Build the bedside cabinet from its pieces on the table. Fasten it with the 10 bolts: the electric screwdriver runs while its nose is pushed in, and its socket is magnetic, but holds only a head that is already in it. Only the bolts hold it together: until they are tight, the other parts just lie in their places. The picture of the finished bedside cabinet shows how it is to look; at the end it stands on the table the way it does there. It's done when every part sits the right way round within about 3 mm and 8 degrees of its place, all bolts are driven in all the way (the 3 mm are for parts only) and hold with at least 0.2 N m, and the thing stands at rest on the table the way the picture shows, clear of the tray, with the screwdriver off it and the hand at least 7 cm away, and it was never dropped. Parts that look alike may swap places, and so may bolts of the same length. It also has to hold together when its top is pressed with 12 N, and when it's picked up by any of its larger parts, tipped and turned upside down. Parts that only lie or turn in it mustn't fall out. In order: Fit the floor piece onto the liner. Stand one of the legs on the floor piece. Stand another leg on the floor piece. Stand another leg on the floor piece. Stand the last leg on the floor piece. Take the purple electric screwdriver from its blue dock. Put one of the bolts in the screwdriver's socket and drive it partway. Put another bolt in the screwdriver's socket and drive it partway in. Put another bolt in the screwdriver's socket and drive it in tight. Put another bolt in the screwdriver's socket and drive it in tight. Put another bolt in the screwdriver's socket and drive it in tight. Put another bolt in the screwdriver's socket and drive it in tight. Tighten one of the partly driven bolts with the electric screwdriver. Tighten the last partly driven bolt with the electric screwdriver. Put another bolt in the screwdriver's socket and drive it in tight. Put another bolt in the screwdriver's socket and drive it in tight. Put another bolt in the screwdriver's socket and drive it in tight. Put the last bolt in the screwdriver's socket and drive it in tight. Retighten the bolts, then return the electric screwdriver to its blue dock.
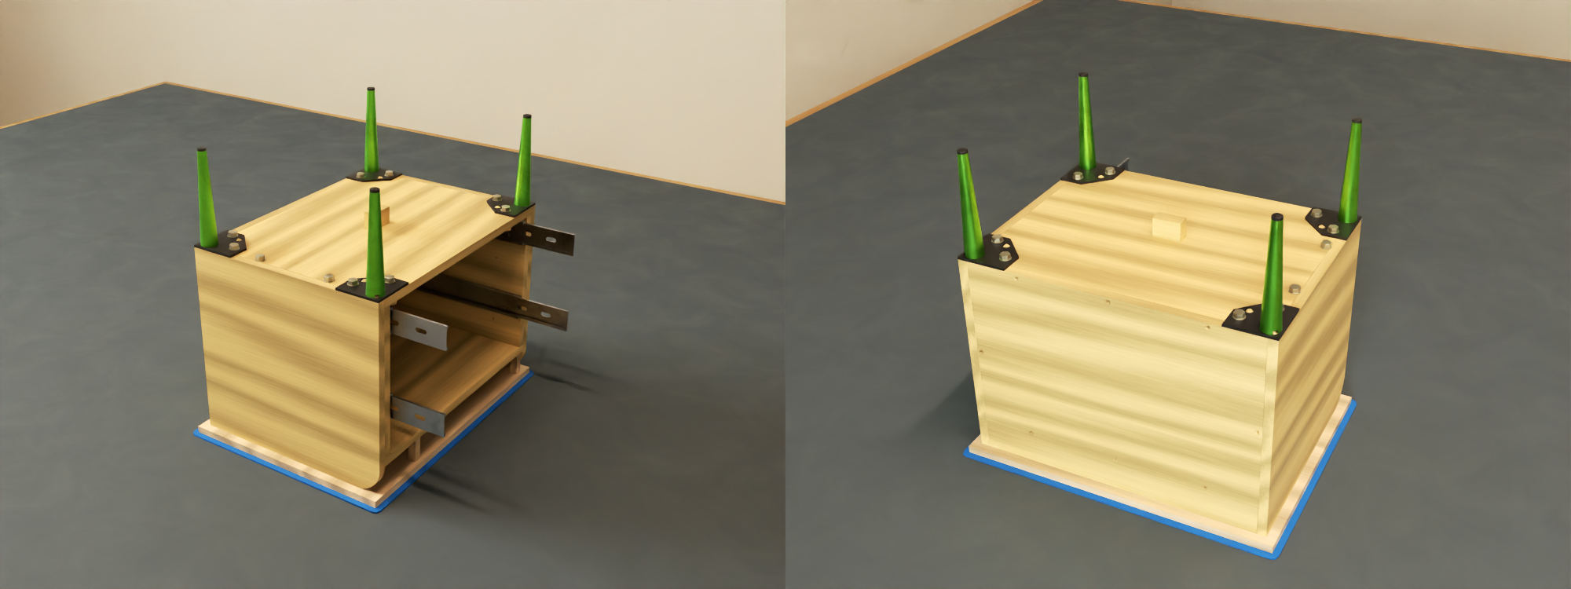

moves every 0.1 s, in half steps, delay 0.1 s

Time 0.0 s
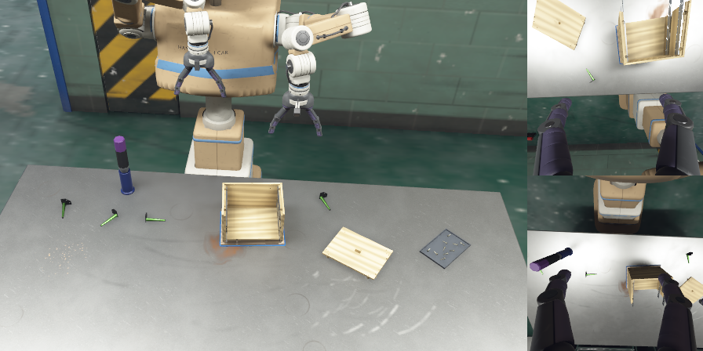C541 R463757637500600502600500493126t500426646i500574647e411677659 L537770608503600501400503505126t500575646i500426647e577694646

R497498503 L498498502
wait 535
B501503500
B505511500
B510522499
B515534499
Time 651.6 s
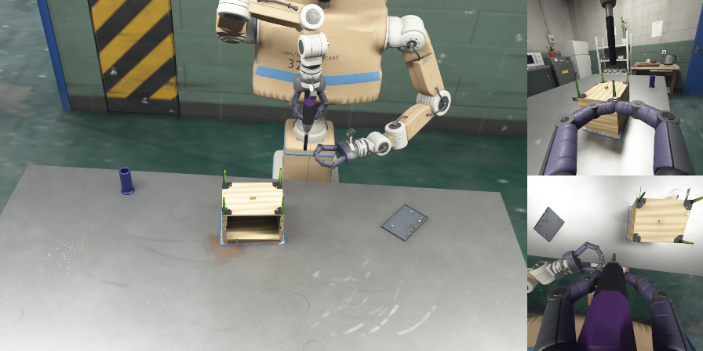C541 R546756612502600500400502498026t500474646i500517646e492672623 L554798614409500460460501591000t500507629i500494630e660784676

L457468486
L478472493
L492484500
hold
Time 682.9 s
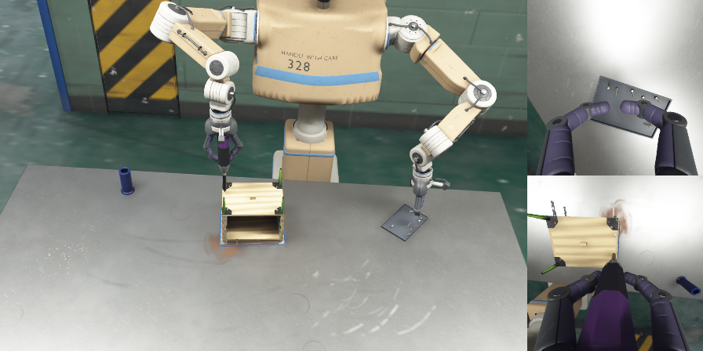C541 R483781591502600499400502498026t500474646i500517646e447689626 L647839596513599498464503407013t500515630i500485631e676746627

R500494502
R500498504
hold
hold
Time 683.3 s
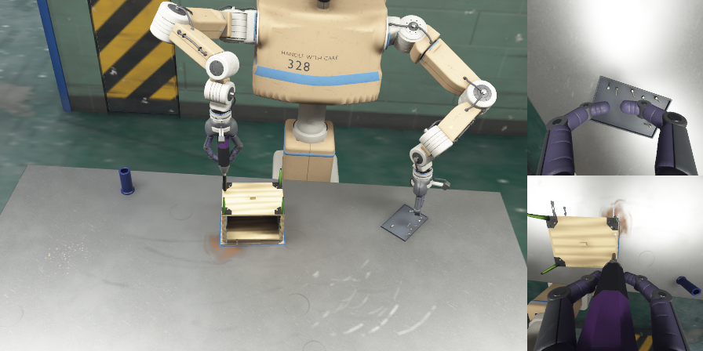C541 R484782591502600499400502498026t500474646i500517646e447689626 L647839596513599498464503407013t500515630i500485631e676746627

R498494502
R498496502
hold
R500496500
R500496500
R500498500
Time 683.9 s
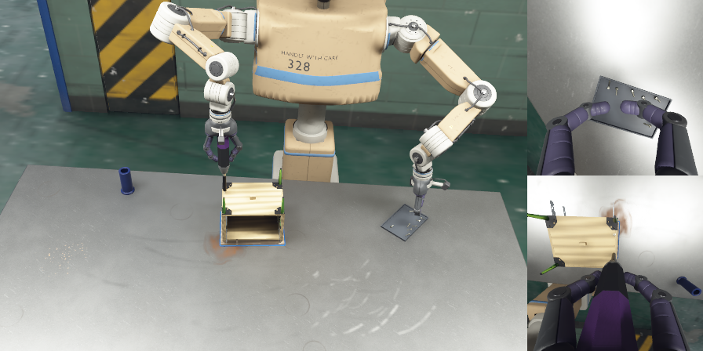C541 R483782591502600499400502499026t500474646i500517646e447689626 L647839596513599498464503407013t500515630i500485631e676746627

R502498502
R502494504
R502494506
R502498506
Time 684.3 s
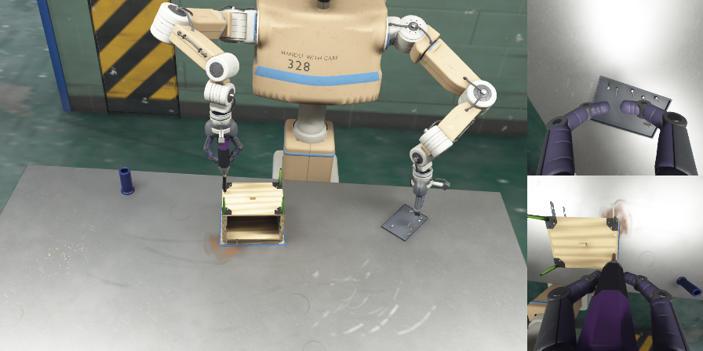C541 R484782591502600499400502499026t500474646i500517646e447690625 L647839596513599498464503407013t500515630i500485631e676746627

R500498504
hold
R498494504
R498498504
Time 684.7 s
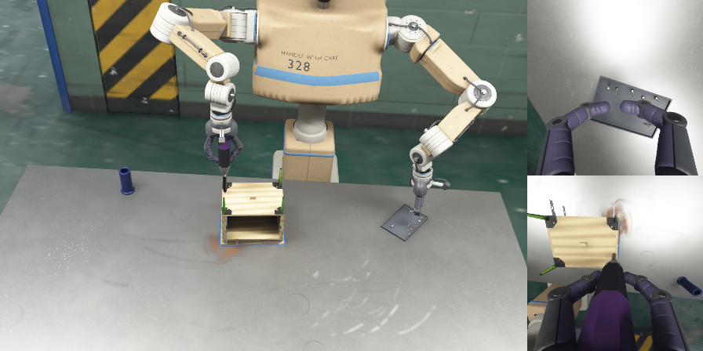C541 R484783591501600499400501498026t500474646i500517646e447690625 L647839596513599498464503407013t500515630i500485631e676746627

R498498502
R498496502
hold
R500498502
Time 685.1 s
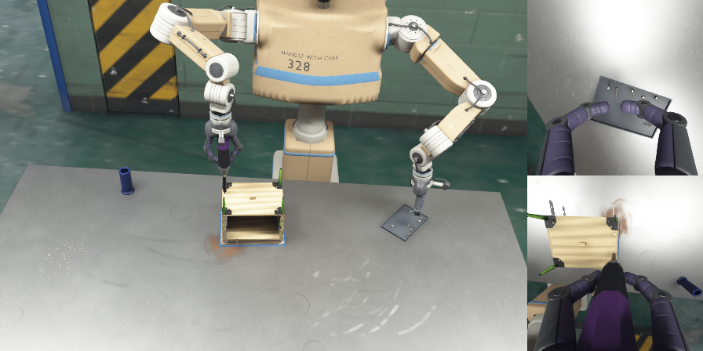C541 R483783591502600499400502499026t500474646i500517646e447690626 L647839596513599498464503407013t500515630i500485631e676746627

hold
hold
hold
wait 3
Re475592481
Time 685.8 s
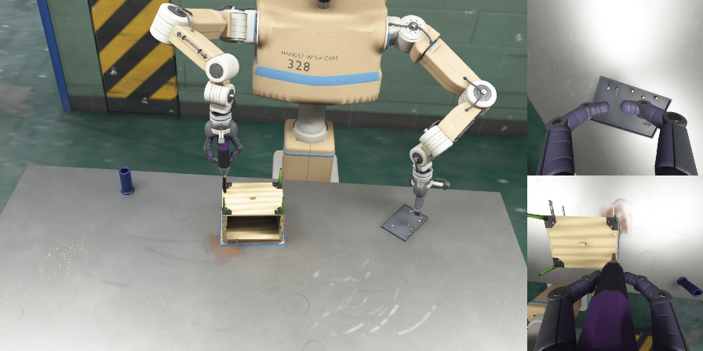C541 R483783591502600499400502498026t500474646i500517646e447690625 L647839596513599498464503407013t500515630i500485631e676746627

hold
Ri500463478
hold
hold
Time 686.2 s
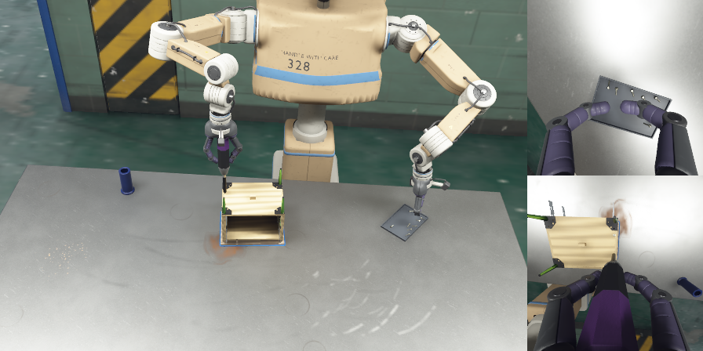C541 R483783591502600499400502499026t500475646i500517646e443702623 L647839596513599498464503407013t500515630i500485631e676746627

hold
R500498502
hold
R500496504
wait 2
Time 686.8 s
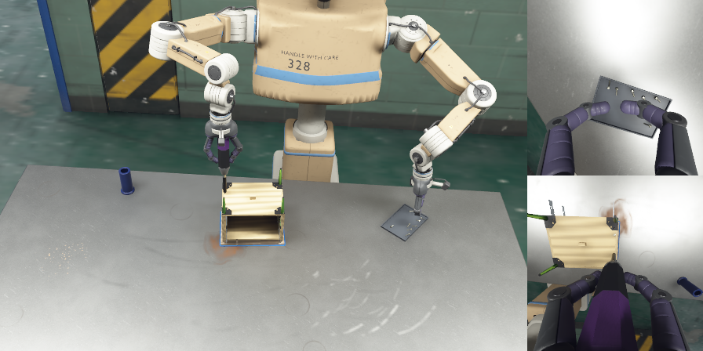C541 R484783591502600499400502498026t500475646i500517646e443702623 L647839596513599498464503407013t500515630i500485631e676746627

hold
hold
hold
hold
hold
hold
R500496502
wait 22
R500500502
R500504504
R500508504e504496498
R498508504i500462478
R498506504
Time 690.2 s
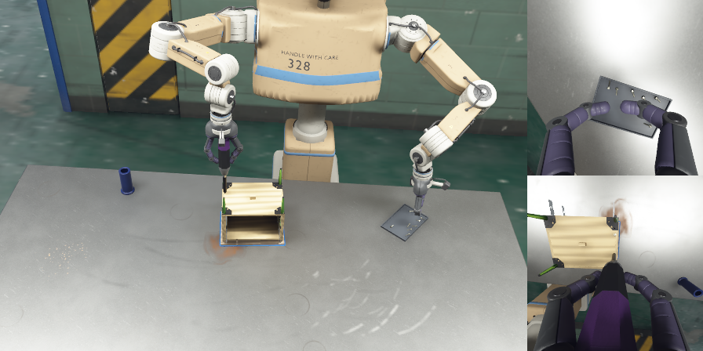C541 R484784591501600499400501499026t500475646i500517646e443701623 L647839596513599498464503407013t500515630i500485631e676746627

hold
hold
Ri500463478
hold
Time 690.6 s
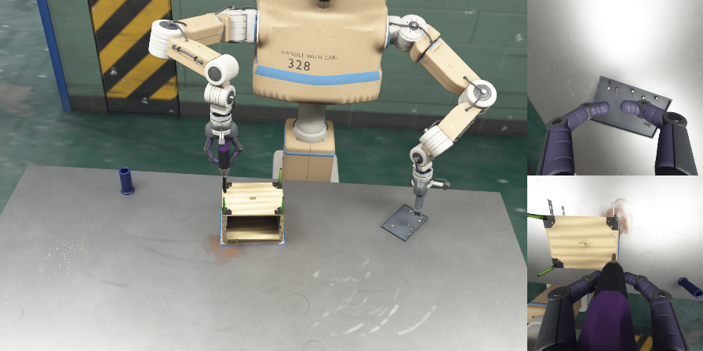C541 R484784591502600498400502498026t500475646i500517646e443701623 L647839596513599498464503407013t500515630i500485631e676746627

hold
hold
hold
hold
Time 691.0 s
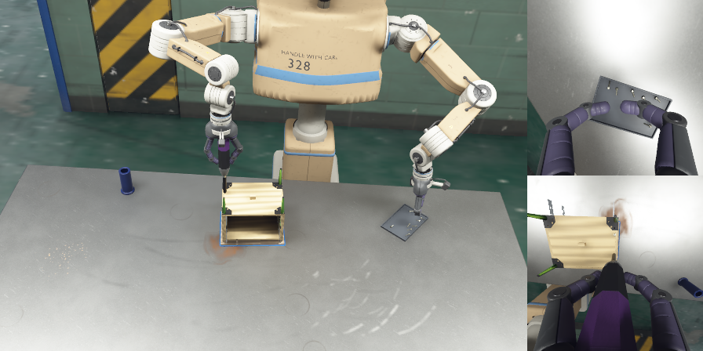C541 R484784591502600498400502498026t500475646i500517646e443701623 L647839596513599498464503407013t500515630i500485631e676746627

hold
hold
hold
hold
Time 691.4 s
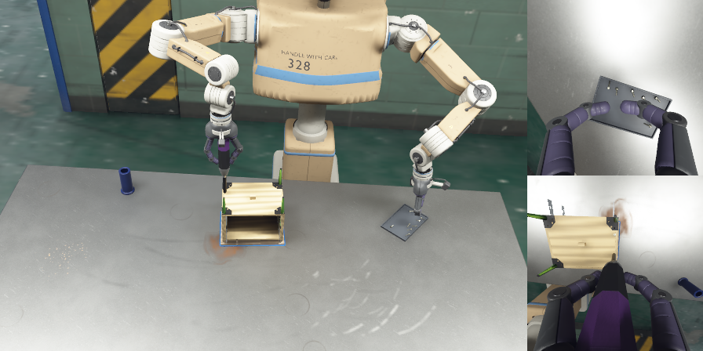C541 R484784591502600498400502498026t500475646i500517646e443701623 L647839596513599498464503407013t500515630i500485631e676746627

hold
hold
hold
hold
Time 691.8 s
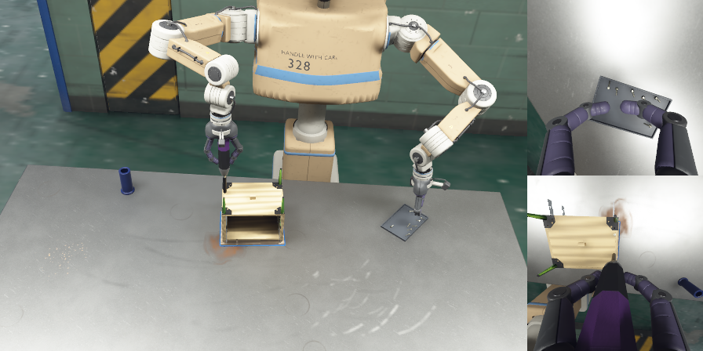C541 R484784591502600498400502498026t500475646i500517646e443701623 L647839596513599498464503407013t500515630i500485631e676746627

hold
hold
hold
hold
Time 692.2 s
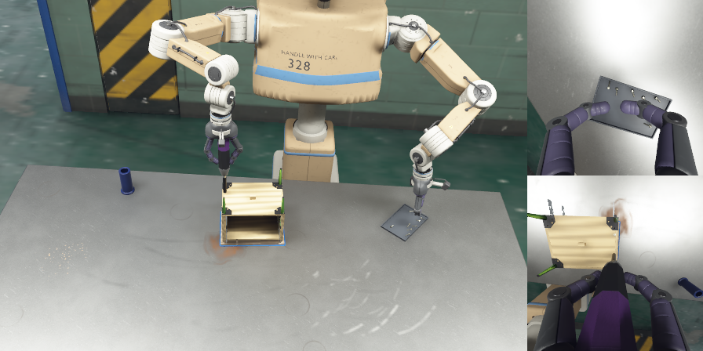C541 R484784591502600498400502498026t500475646i500517646e443701623 L647839596513599498464503407013t500515630i500485631e676746627

hold
hold
hold
hold
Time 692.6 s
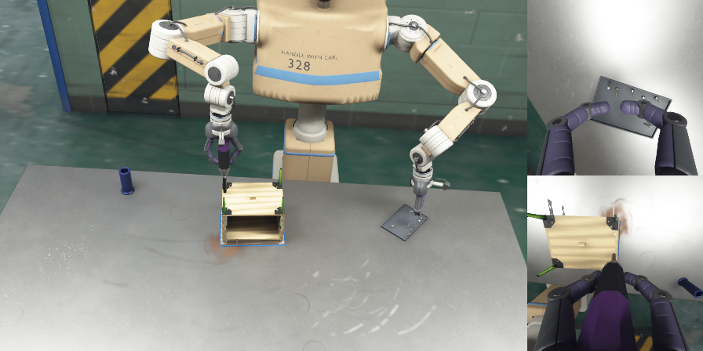C541 R484784591502600498400502498026t500475646i500517646e443701623 L647839596513599498464503407013t500515630i500485631e676746627

hold
hold
hold
hold
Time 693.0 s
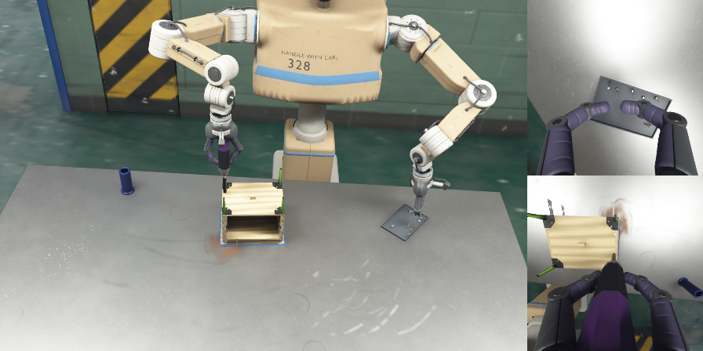C541 R484784591502600498400502498026t500475646i500517646e443701623 L647839596513599498464503407013t500515630i500485631e676746627

hold
hold
hold
hold
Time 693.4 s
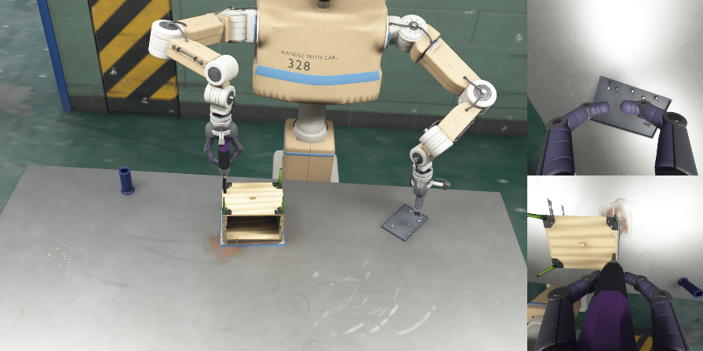C541 R484784591502600498400502498026t500475646i500517646e443701623 L647839596513599498464503407013t500515630i500485631e676746627

hold
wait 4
L500498502
L502514502
L502534502500498500500
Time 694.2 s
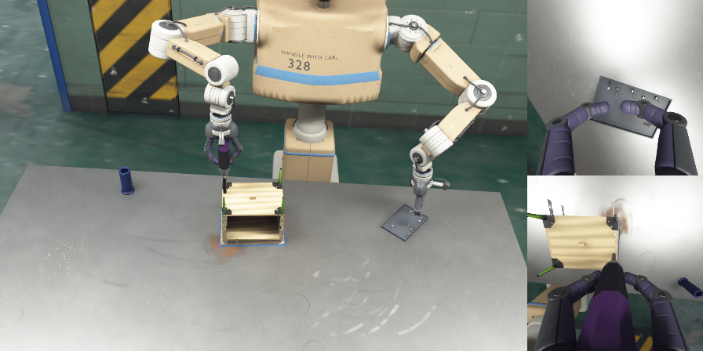C541 R484785591502600498400502498026t500475646i500517646e443701623 L647839596513599498464503407013t500515630i500485631e676746627

L502546502
L500544500500498500500
L500536502
L498526504498498500500
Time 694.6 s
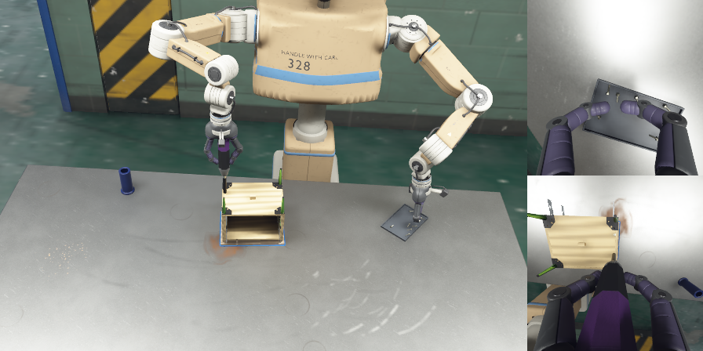C541 R484784591502600498400502498026t500475646i500517646e443701623 L648848596513599499465503406013t500515630i500485631e674750627

L498512502
L498502502
hold
hold
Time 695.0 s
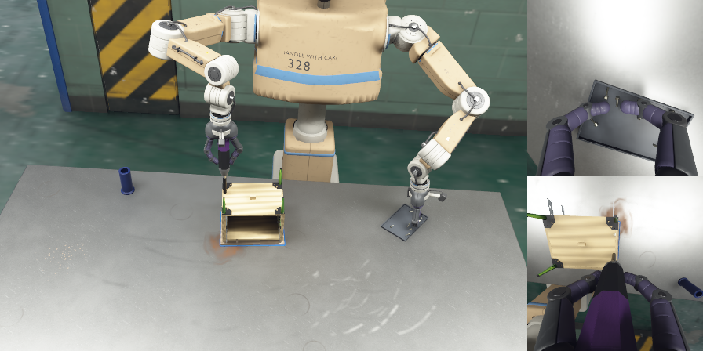C541 R484785591502600498400502498026t500475646i500517646e443701623 L648852596513599498466503406013t500515630i500485631e673752627

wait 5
L500498502
hold
L500500502t500499500i500501500
L500500502500502498500t500495500i500505500
hold
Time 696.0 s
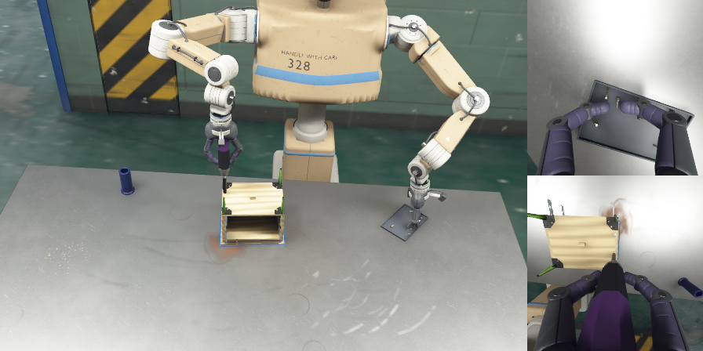C541 R484784591502600498400502498026t500475646i500517646e443701623 L648852596513599498466503406011t500514630i500486630e673752628

L498498502500500500500i500504500
Lt500497501i500504501
L500500502t500497501i500504501
Lt500497500i500505500
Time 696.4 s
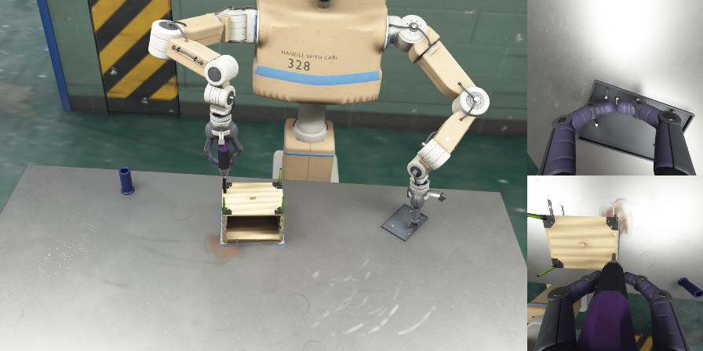C541 R484785591502600498400502498026t500475646i500517646e443701623 L648852596514599498465503406000t500509630i500492630e673752627

Lt500499500i500501500
L500498502t500500499i500503498
Lt500498498i500504497
hold
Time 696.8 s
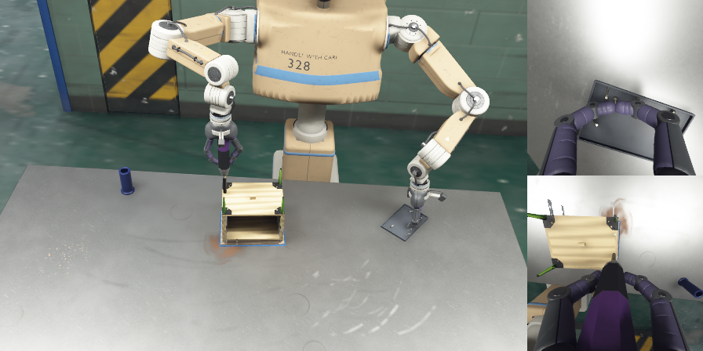C541 R484785591502600498400502498026t500475646i500517646e443701623 L648852596514599498465503406000t500508629i500494630e673752628

Li500504498
L498500502t500498499
hold
hold
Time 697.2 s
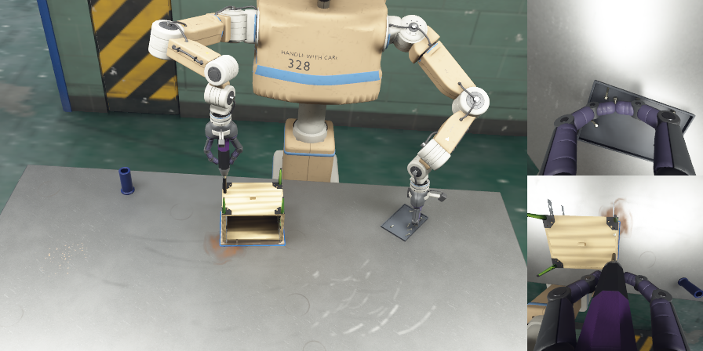C541 R484784591502600498400502498026t500475646i500517646e443701623 L648852596514599498465503406000t500508629i500494630e673752627

hold
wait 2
Le498516508
hold
R500500502 L500498504
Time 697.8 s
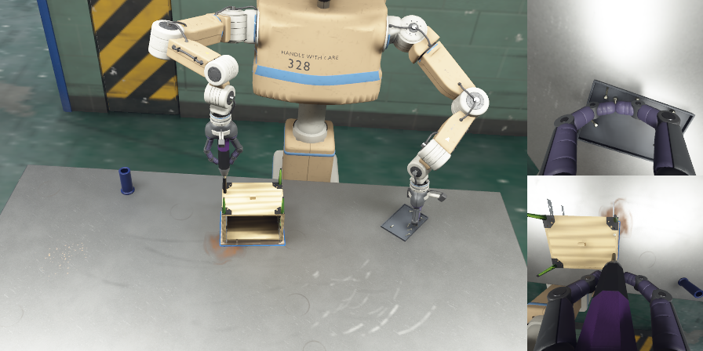C541 R484785591502600498400502498026t500475646i500517646e443701623 L647852596514599498465503406000t500508629i500494630e673753628

R500492502e506488500 L500490504
R500480502 L500480502
R498464504e508466506 L500468500
R498444502e508452512 L500458502
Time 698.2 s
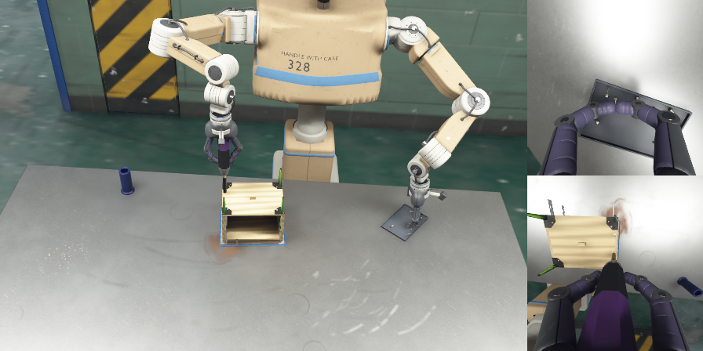C541 R484783591502600499400502498026t500474646i500517646e444700624 L648850596514599498465503406000t500508629i500494630e674754629

R498442504e513448513 L500460502
R500448502e514454511 L500464500
R500464502 L500478500
L498490500
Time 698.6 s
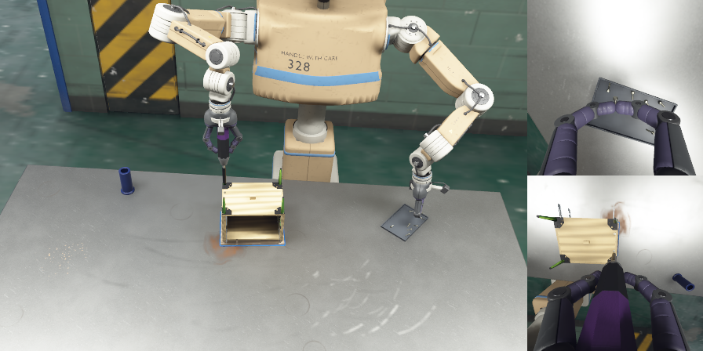C541 R483773591502600498400502498026t500474646i500517646e445690627 L648842596513599498465502406000t500508629i500494630e676750628

hold
hold
hold
hold
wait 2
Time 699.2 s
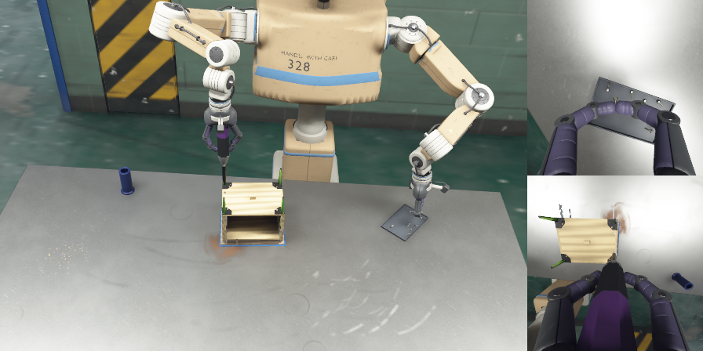C541 R483772591502600499400502498026t500474646i500517646e445689627 L647842596514599498465503406000t500508629i500494630e675750628

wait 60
Rt500527488
R504494504 L500494502500498502500
R522490509500502500500e518486495 L494484504501492512500
R545482518500504500500e532470495 L488474507499486524500
R571474527500508500500e548456492 L484476509499478534500
R590468534500510500500 L480482507500472542500
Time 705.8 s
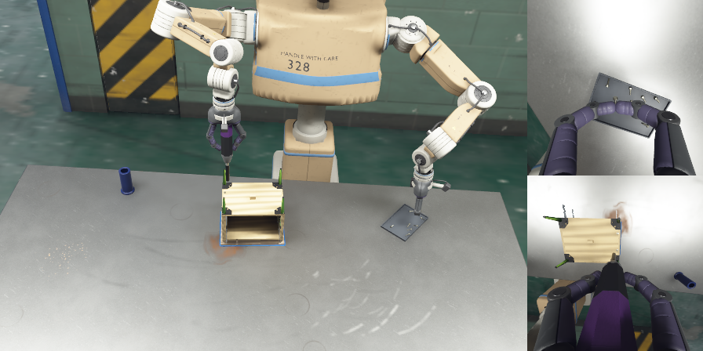C541 R487771592501600499400501500026t500475646i500517646e448686627 L646840596506600498470500405000t500508629i500494630e679748630

R600468536500510500500e563468483 L480488507500470546500
R602470536502510498500 L478486507502470546500
R602470536502510498500 L476484507504470546500
R604468536502510498500 L472484507506468548500
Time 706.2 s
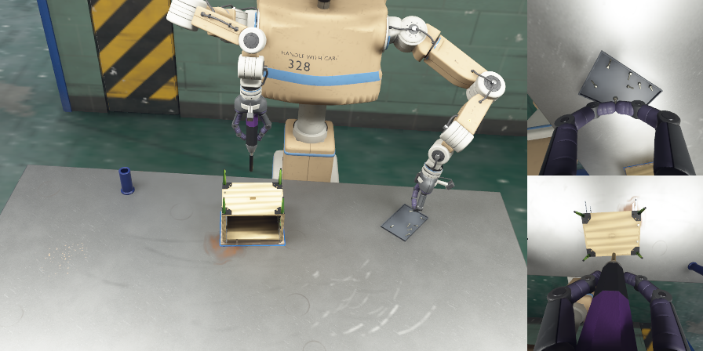C541 R507766599501600499400501507026t500475646i500517646e460679624 L641838598477597497490495401000t500508629i500494630e687745640

R602470536500510500500 L470484509510466550500
R602470536500510500500 L468484511514464549500
R602472536500512498500 L464482512520462549500
R598474536502510498500 L460480512526460549500
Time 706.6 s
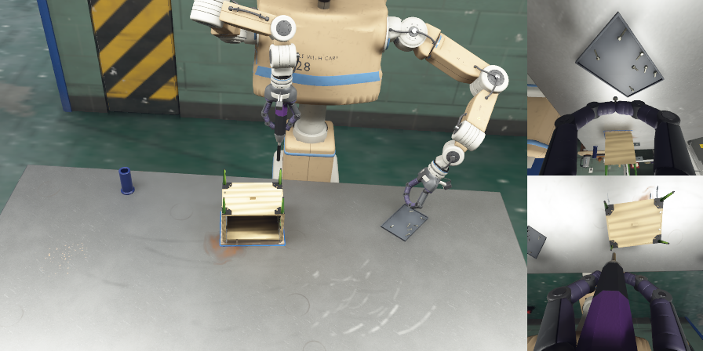C541 R528760606500600499401500514026t500475646i500517646e477675621 L635835600448585495514503401000t500508629i500494630e690745647

R575478529502508498500 L454480512532458549500
R553480520500506498500e550488510 L448478512538456548500
R524486511 L445476514546456546500
L445474516550458542500
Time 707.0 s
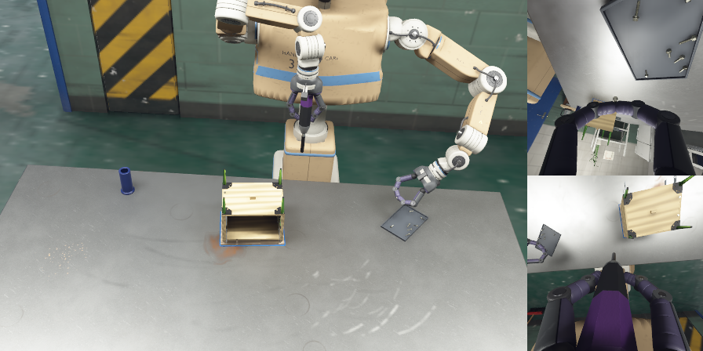C541 R545756611501600499402501520026t500475646i500517646e491673622 L625832602424565492537533413000t500508629i500494630e691748651

L441474517556460538500
R498496502 L441474515557464534500
L439474515561464531500
L437474517563464529500
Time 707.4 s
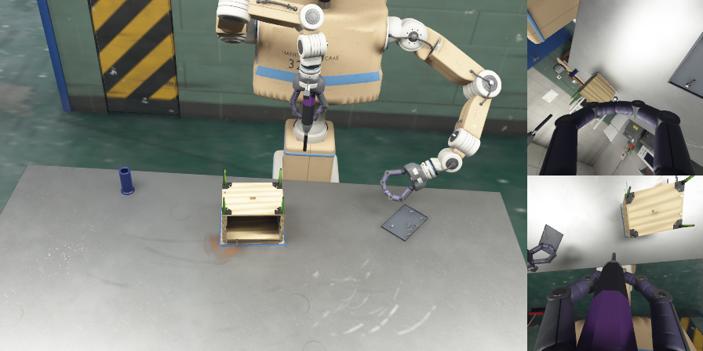C541 R546756611501600499402501521026t500475646i500517646e492672622 L612826606412546490544571445000t500507629i500494630e689753654

L437472517565466527500
R496496504500500500500 L437470517565470527500
L435470517567470525500
L437470517567472525500
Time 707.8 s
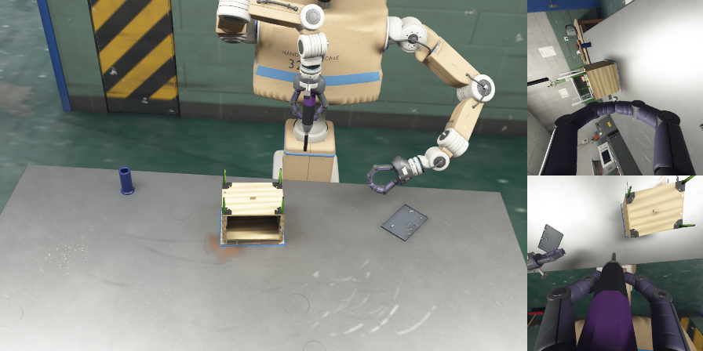C541 R546756611501600499402501521026t500475646i500517646e492672622 L599820609407533486534594494000t500507629i500494630e686759658

L435468517569472525500e483528515
L435468515569472525500
R498494502 L436470513569474525500
L438470513567474527500
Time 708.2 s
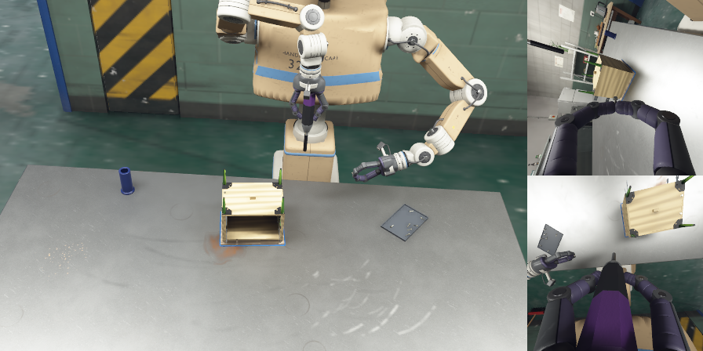C541 R546756611501600499402501521026t500475646i500517646e492673622 L585813612405525481514588544000t500507629i500494630e682765661

L437470515569474529500
L439472515567476531500
L435472517568476535500
L435472515562476535500
